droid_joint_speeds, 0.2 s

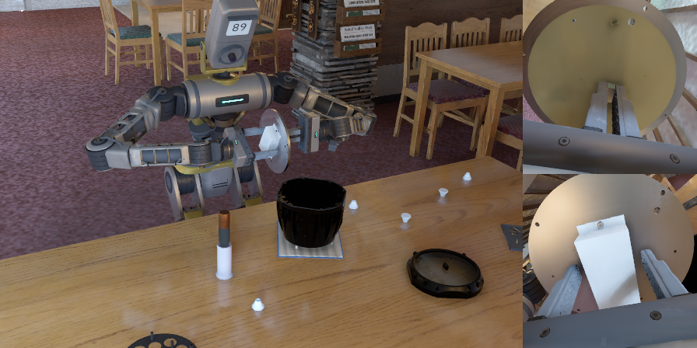R joints 69 54 -71 115 160 -32 -48, 400 -13 310, 1 100 0, 87 0 -50, 72. L joints 56 52 -53 114 144 -39 24, 400 27 316, 0 -100 0, -3 0 100, 8. Torso joints 348. Base. Camera 1844 -751 991, -81 40 -44, 44 90 2

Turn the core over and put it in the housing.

[0.00, 0.00, 0.00, 0.00, 0.00, 0.00, 0.00, 0.35, 0.01, 0.00, 0.00, -0.01, 0.00, 0.00, 0.00, 1.00, 0.000, 0.000, 0.000, 0.00]
